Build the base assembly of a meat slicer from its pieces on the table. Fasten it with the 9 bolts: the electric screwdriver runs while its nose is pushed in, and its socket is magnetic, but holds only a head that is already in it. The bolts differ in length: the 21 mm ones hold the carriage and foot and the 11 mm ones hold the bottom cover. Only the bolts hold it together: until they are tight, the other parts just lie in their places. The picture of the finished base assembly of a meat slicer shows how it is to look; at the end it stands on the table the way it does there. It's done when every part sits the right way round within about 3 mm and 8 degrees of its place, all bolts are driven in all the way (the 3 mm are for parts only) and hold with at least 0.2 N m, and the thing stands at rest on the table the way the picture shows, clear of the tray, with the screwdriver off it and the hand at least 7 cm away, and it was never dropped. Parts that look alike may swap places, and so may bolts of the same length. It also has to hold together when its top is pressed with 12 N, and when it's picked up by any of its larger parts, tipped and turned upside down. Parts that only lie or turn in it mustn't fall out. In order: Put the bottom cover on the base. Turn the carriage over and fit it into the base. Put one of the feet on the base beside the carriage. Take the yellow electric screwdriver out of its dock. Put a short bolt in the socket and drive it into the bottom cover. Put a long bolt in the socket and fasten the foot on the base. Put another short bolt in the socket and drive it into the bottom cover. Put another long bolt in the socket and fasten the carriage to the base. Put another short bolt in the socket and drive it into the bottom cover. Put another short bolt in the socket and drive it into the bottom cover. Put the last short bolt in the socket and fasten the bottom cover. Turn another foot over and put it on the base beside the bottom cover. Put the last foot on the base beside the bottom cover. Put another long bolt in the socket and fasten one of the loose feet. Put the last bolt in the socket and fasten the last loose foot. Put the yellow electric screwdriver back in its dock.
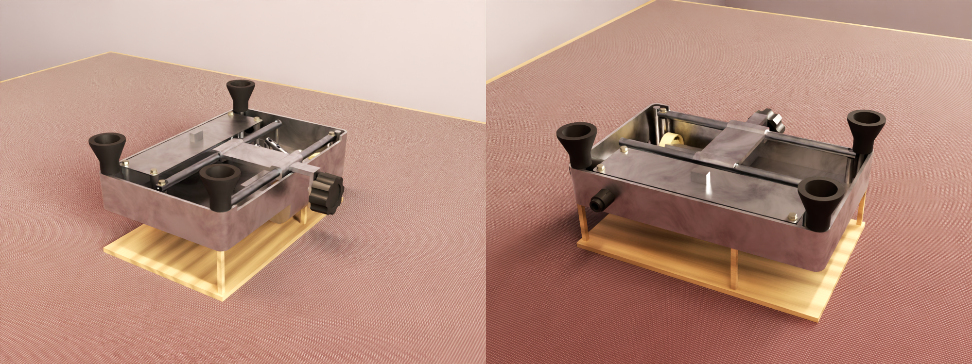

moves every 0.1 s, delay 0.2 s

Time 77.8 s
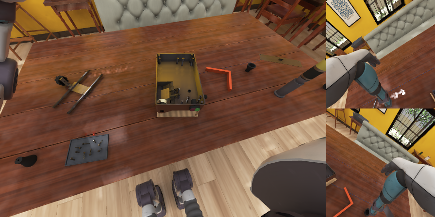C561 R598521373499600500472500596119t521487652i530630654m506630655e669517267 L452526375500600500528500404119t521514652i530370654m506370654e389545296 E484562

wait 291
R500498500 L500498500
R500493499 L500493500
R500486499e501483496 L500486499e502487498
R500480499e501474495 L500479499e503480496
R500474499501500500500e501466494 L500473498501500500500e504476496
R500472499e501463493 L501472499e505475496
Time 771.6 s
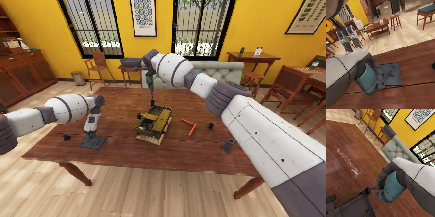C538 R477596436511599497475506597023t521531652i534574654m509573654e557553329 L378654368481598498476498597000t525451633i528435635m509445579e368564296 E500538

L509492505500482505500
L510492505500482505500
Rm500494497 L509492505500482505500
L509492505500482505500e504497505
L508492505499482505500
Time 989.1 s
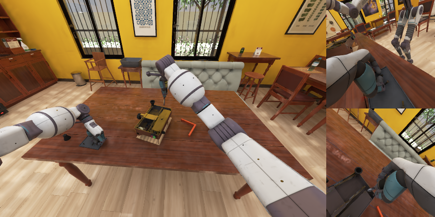C538 R503599420509599494500507600022t522531652i533575654m509573654e566590318 L388664357500596473406509532001t524457633i527426636m509445592e359574283 E500538

Lt500496501i501505500
Rm500496498 Li501505500
Lt500497501
Lt500496500
Rt504521494 Lt500499499i500502499
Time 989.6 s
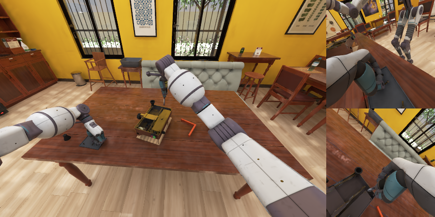C538 R503599420509599494500507600022t522531652i533575654m509573654e566590318 L388664357500596473406509532000t524452633i528433636m509445592e359574283 E500538

Lt500498498i500504497m500500497
Lt501497497i501505496m500501496
Li501505497
Rt503521494 Lt501496498m500500496
Lt500496498m500500496
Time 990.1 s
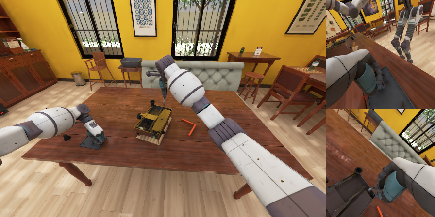C538 R503600420509599493500507600022t522531652i533575654m509573654e566590318 L388664357500596473406509532000t524452633i528434635m509446589e359574283 E500538

Lm500500496
Lm500500496
Lm500500496
Lm500500496
hold
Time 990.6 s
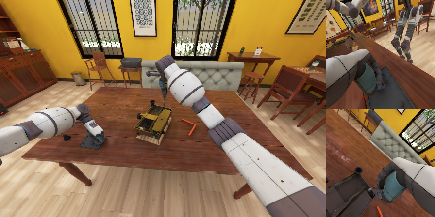C538 R503600420509599494500507600022t522531652i533575654m509573654e566590318 L388664357500596473406509532000t524452633i528434635m509446583e359574283 E500538

L500499500m500499498
L500496500
L500492500t501495498m500498498
L500491499m500499499
L500492499
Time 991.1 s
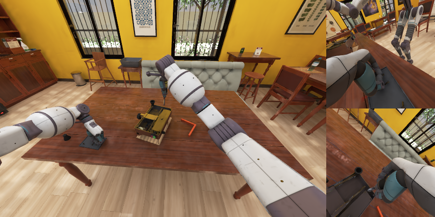C538 R503600420509599493500507600022t522531652i533575654m509573654e566590318 L388662357500596473406509532000t524452633i528434635m509445579e358573282 E500538

hold
hold
hold
hold
hold
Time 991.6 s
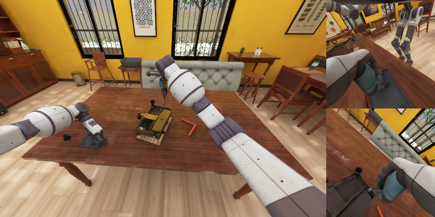C538 R503600420509599493500507600022t522531652i533575654m509573654e566590318 L388660357500596473406509532000t524451633i528434635m509444579e357573282 E500538

hold
hold
hold
hold
Li501504499
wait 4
